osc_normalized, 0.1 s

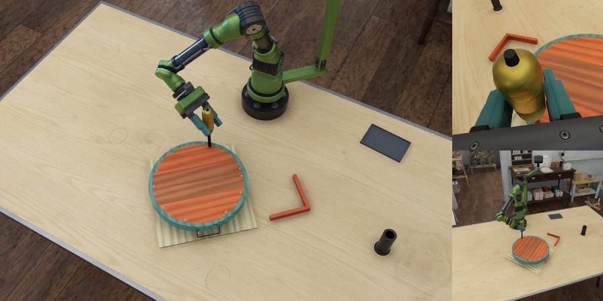R 201 -247 198, 75 43 -50, 50 -87 0, 40. Camera 1132 -463 1468, -54 15 -83, 28 96 -1

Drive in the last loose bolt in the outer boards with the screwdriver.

[0.000, 0.000, 0.000, 0.000, 0.000, 0.000, 1.00]
